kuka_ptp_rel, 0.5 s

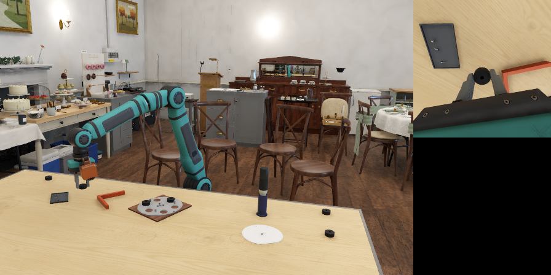R joints 56 14 95 0 70 -79, 469 -604 73, 0 0 -100, -38 92 0, 35. Base. Camera 2099 -322 671, -96 17 -23, 18 98 2

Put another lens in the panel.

PTP_REL {A1 -8.62, A2 -3.35, A3 4.39, A4 0.17, A5 -1.33, A6 2.23}
GRIP(31.5)
